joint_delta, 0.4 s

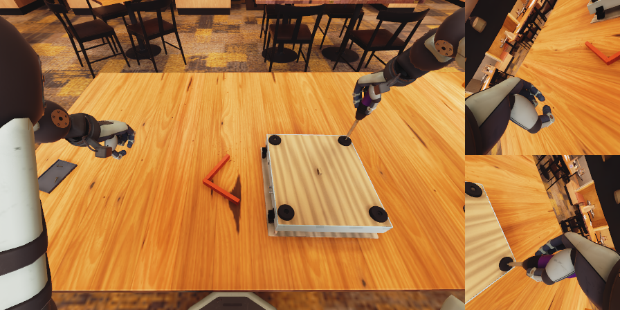R joints 141 40 39 75 54 -24 -71, 592 -356 212, -5 -16 -99, 96 26 -9, 24, tips 13 15 104, 17 52 106, 3 53 105, -10 46 103. L joints 152 -15 -44 120 -54 -5 -18, 475 268 161, 0 0 -100, -97 26 0, 4, tips 14 -27 91, 15 -51 91, 6 -36 62, -8 -34 55. Torso joints 587. Base. Head 0 50. Camera 132 -1 556, 64 0 -77, 0 -100 0

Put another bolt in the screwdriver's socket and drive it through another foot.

R501499500500501499500485t501521494i499489496m502490496r500500500 Lt500500500i500501501m500500499r500500500 B500500500
